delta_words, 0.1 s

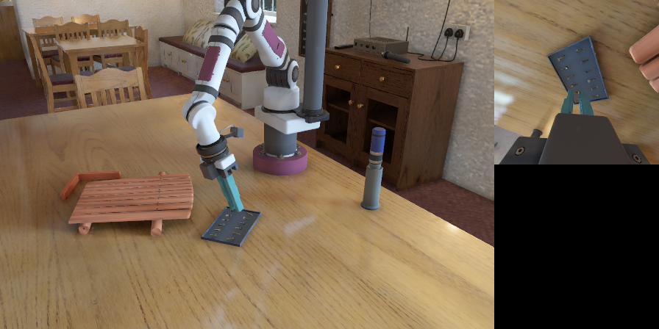R -34 497 878, 30 95 6, -65 16 74, 11. Camera 550, -1 41 91, 100 1 0

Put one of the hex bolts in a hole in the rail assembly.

R right 6 up 1 away 7 tipaway 4 cw 14 tipright 9
